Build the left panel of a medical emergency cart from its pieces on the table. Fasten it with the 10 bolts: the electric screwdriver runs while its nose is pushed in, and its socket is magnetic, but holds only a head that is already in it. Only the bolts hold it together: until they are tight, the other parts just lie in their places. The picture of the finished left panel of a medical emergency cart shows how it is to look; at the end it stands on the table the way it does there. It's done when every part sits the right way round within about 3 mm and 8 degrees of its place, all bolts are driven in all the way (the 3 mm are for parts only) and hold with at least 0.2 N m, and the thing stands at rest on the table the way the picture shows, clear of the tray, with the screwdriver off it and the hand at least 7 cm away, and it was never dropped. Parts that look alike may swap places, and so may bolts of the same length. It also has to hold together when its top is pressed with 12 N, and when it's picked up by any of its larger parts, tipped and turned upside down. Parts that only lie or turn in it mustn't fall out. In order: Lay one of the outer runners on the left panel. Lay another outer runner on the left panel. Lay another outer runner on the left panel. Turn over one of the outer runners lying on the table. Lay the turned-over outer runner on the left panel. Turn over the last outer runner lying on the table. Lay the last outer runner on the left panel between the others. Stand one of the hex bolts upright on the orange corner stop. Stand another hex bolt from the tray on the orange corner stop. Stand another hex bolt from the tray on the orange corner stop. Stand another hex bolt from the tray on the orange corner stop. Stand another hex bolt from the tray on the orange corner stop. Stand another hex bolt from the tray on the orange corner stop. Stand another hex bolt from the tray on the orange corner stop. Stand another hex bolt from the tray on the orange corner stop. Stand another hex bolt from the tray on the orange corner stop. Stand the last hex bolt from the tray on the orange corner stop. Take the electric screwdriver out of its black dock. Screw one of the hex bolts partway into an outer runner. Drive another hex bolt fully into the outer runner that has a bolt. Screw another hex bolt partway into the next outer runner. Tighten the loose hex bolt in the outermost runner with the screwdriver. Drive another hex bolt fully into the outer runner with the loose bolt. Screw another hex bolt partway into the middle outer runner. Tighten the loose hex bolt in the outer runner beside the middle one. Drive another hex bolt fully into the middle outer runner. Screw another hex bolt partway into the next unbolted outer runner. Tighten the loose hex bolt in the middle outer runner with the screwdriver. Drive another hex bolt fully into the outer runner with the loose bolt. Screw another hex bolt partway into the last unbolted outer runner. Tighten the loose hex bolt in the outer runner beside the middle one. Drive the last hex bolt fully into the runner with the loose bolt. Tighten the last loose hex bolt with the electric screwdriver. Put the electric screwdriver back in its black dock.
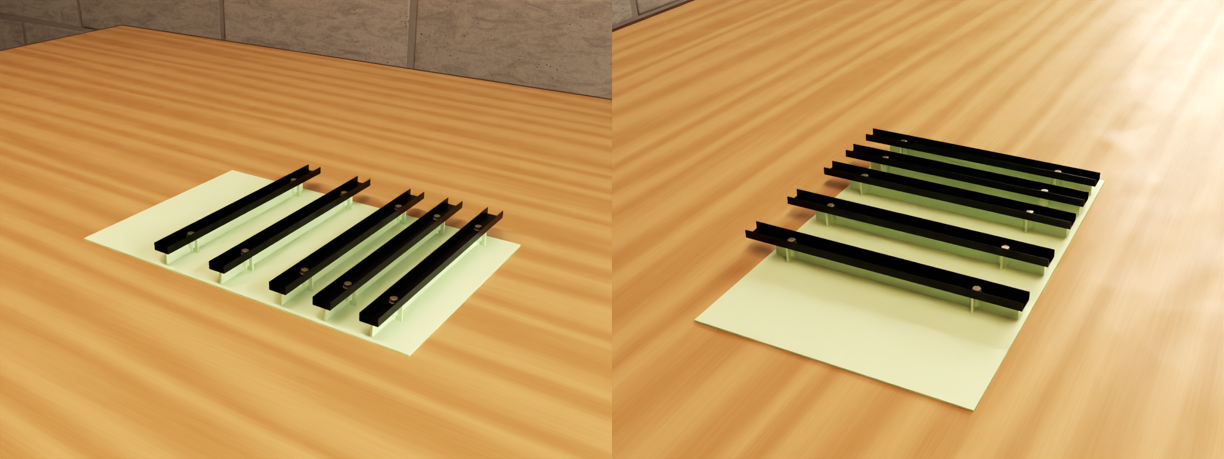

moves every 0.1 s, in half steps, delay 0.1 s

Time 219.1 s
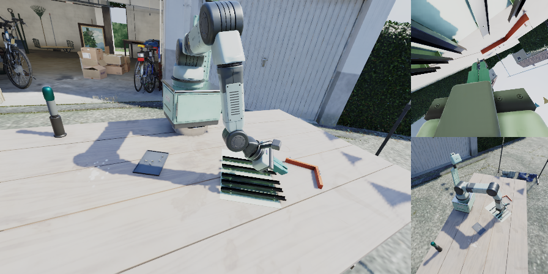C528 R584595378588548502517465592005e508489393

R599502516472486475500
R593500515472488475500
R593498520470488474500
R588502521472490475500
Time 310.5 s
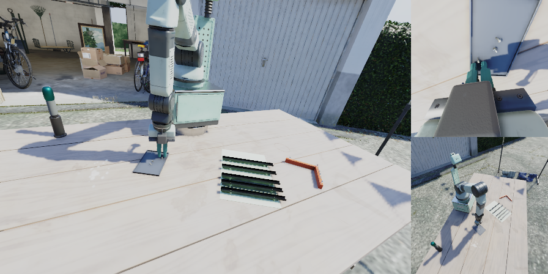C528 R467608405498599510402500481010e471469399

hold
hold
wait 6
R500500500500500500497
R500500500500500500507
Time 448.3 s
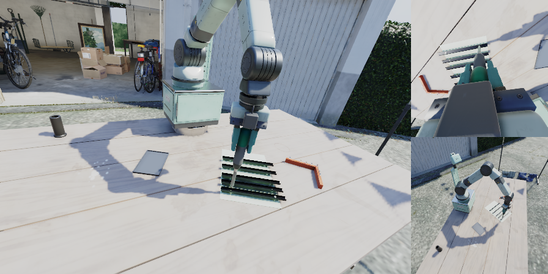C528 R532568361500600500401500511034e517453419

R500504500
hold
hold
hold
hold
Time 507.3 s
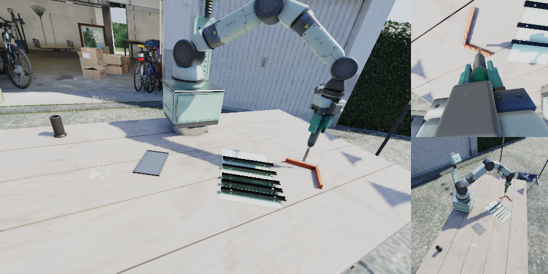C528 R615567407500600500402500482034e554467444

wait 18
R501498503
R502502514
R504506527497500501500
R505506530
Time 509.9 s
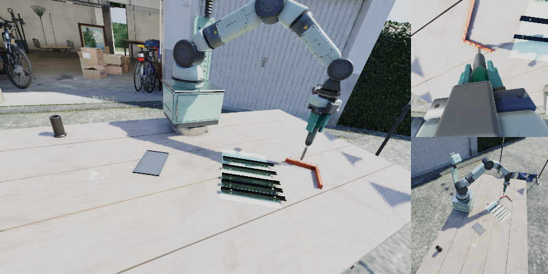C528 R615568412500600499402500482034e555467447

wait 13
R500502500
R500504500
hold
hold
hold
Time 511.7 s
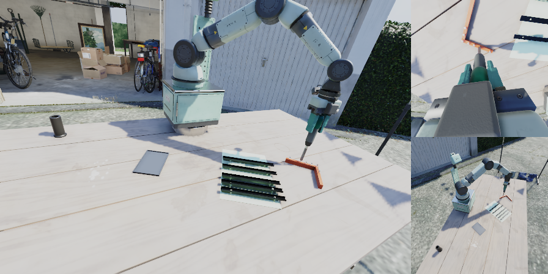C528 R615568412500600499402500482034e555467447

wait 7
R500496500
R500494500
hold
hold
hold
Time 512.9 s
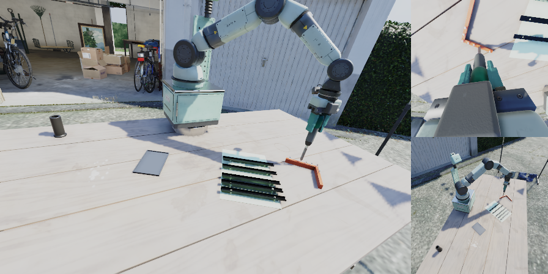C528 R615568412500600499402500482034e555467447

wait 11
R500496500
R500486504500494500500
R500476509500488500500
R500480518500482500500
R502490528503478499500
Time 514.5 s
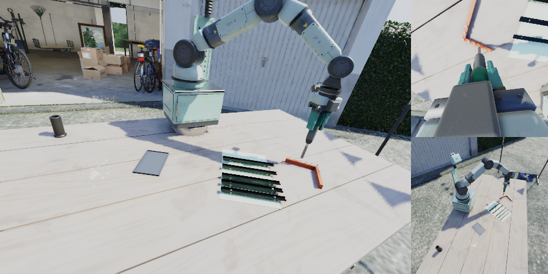C528 R615565413500600499403499476034e554464448

R503500526503482499500
R499506515500490500500
R500508509500494500500
R501506503
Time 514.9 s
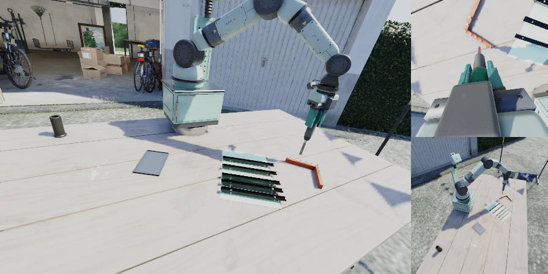C528 R616565418500600499406500466034e553463449

R502504501
R503502499
hold
R500500500
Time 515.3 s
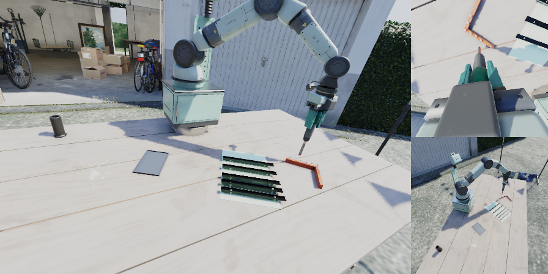C528 R616567418500600500406500465034e554464449

hold
R500498500
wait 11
R499500488
R498502472497500501500
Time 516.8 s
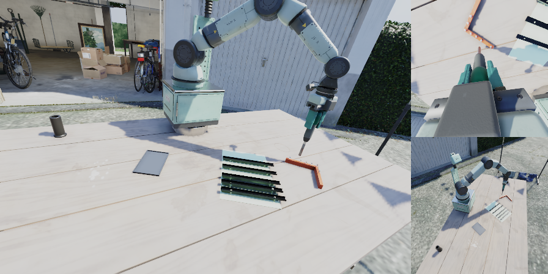C528 R616567418500600500406500465034e554465448

R498504463
R498504477
hold
R500498500
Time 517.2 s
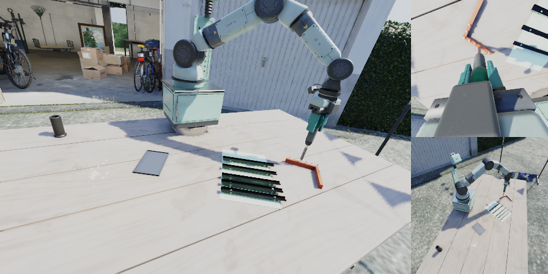C528 R615568412500600499406499465034e554466446

hold
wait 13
R500500500
R500502500
R500502500
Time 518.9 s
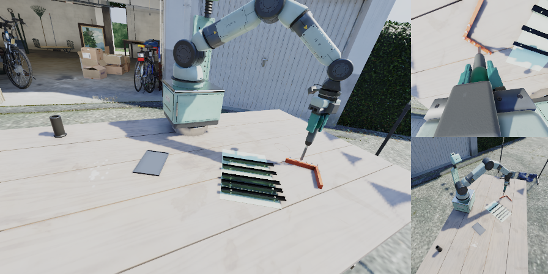C528 R615568412500600498406499465034e554466446

hold
R500500500
hold
R500498500
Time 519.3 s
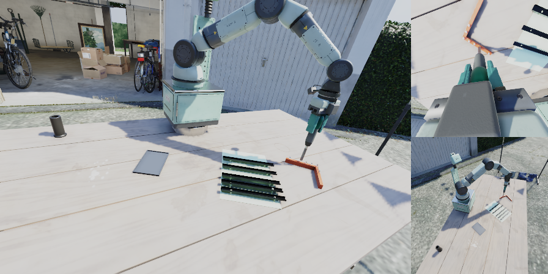C528 R615569412500600499406499465034e555467446

hold
hold
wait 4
R500500500
hold
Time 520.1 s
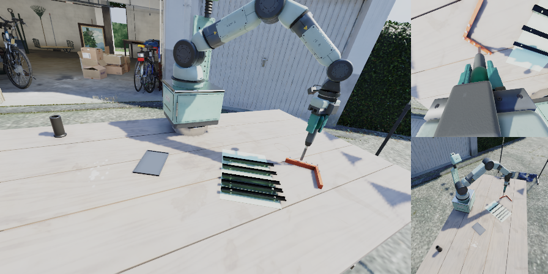C528 R615569412500600498406499465034e555467446

hold
hold
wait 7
R500500500
hold
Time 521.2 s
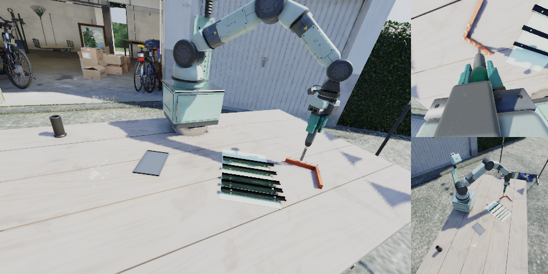C528 R615569412500600499406499465034e555467446

hold
hold
hold
hold
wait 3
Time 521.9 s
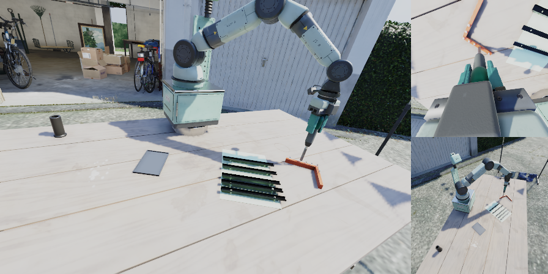C528 R615569412500600498406499465034e555467446

hold
hold
hold
hold
hold
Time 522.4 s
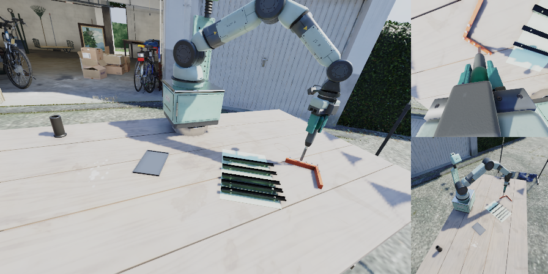C528 R615569412500600498406499465034e555467446

hold
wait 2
R500488500
R498468499500502500500
R480452486500508500500
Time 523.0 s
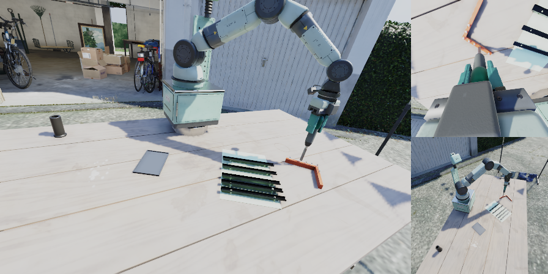C528 R615567412500600499406499465034e554465446

R451450469500518500500
R429458453500522500500
R420470451500520500500
R419482453500516500500
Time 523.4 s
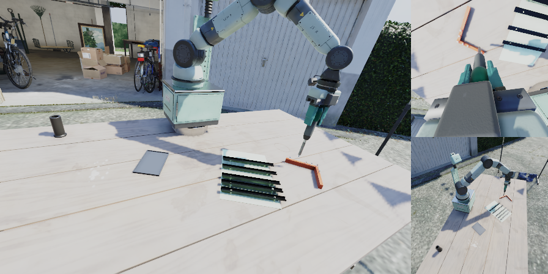C528 R604558405500600499403500477034e545456444

R411488449500516500500
R411492451502516501500
R412492452502514501500
R413494454500512500500
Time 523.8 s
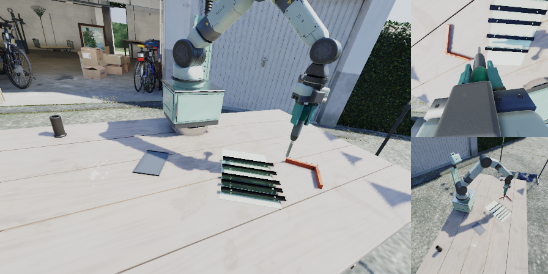C528 R584556394500600499401500489034e535449440

R412502456500512500500
R408504456500514500500
R410502457500512500500
R406504455500512500500
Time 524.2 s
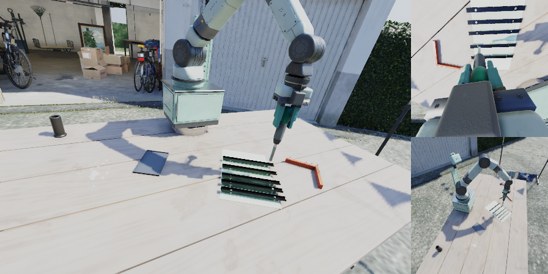C528 R564556384500600499400500499034e526446435

R410510457502512501500
R411512460502512501500
R418514463500512500500
R427520468499510502500
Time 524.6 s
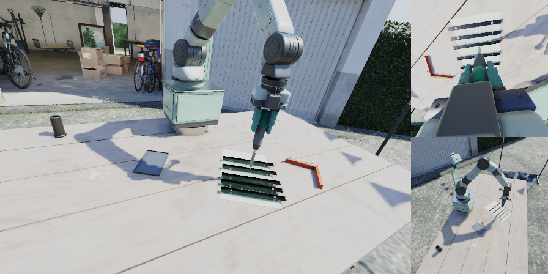C528 R547558376500600500400500507034e520445431

R446526478
R465530485
R483528494
R495520497
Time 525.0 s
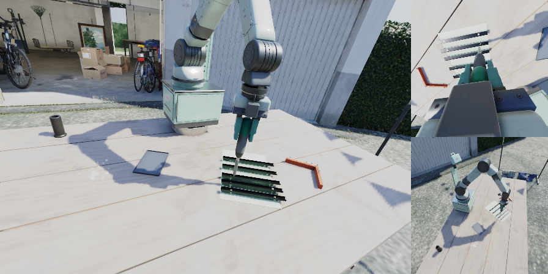C528 R534565371500600500401500511034e516448424

R496516498
R498510499
R500504500
hold
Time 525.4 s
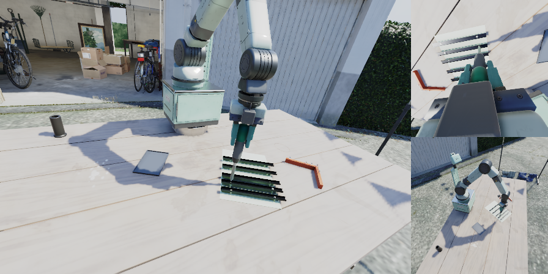C528 R533568370500600500401500511034e517449423

hold
hold
hold
hold
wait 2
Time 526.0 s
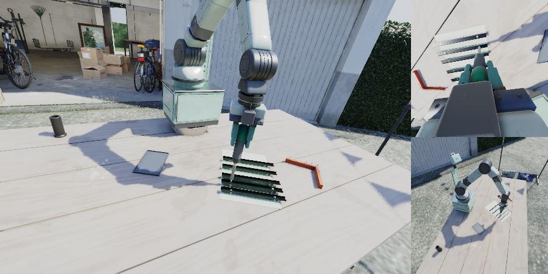C528 R533569370500600500401500511034e517449423

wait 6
R500504500
R500510500498500499500
R500514500
hold
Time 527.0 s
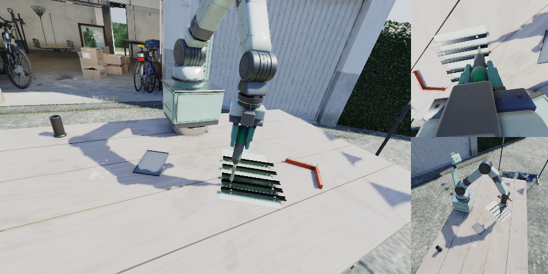C528 R533570370500600499401500511034e517450422

hold
hold
R500498500
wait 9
R500500500
R500502500
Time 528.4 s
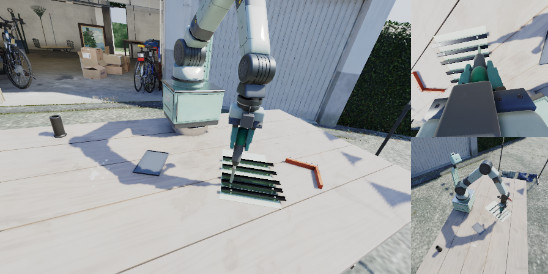C528 R533571370500600499401500511034e517451422

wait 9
R500502500
R500506500
R500510500
R498510499
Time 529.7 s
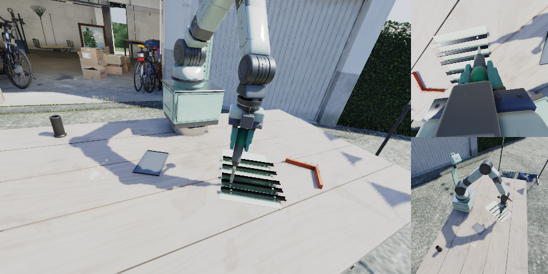C528 R533572370500600499401500511034e518451421

hold
hold
R499508502
hold
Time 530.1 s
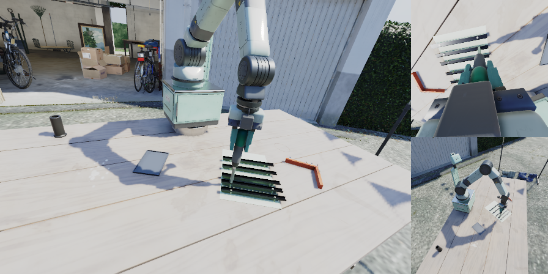C528 R533572370500600499401500511034e517451421

hold
R500506500
hold
hold
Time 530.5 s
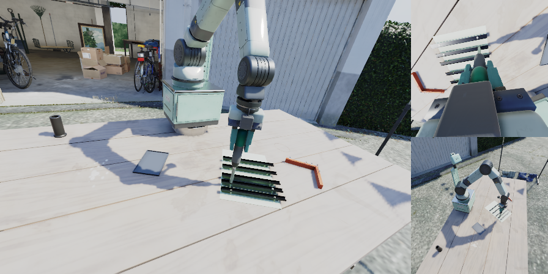C528 R533572370500600499401500511034e517451421

hold
hold
hold
hold
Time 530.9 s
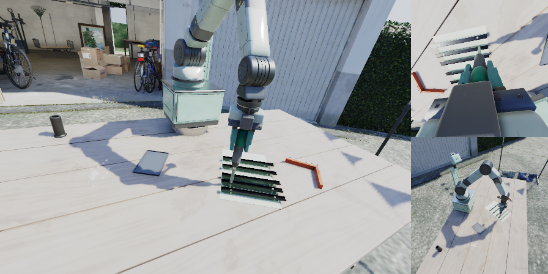C528 R533572370500600499401500511034e517451421

hold
R500508500
hold
hold
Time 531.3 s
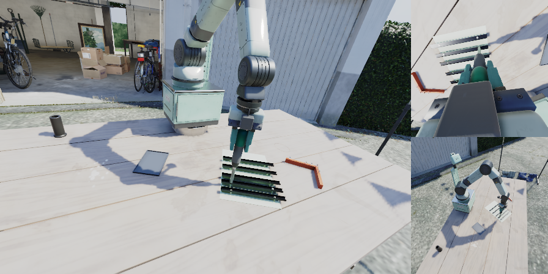C528 R533573370500600499401500511034e518451421

R499506502
hold
hold
hold
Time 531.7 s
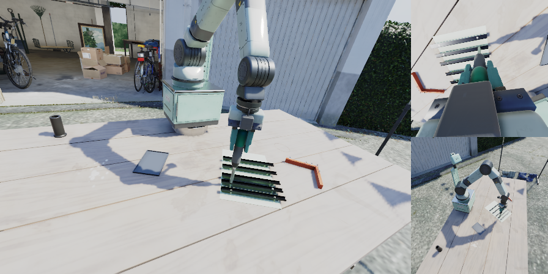C528 R533573370500600499401500511034e518451421

hold
hold
hold
hold
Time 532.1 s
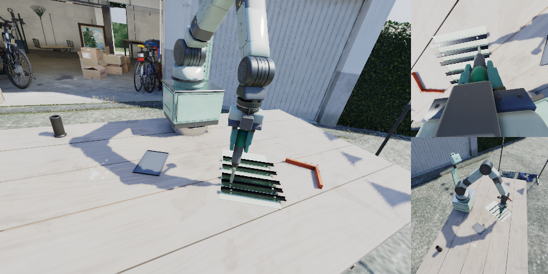C528 R533573370500600499401500511034e518451421

hold
R500508500
hold
hold
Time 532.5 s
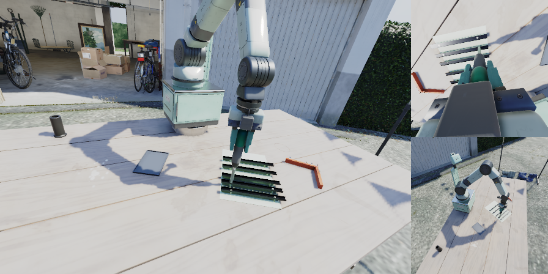C528 R533573370500600499401500511034e518451421

R499508502
hold
hold
hold
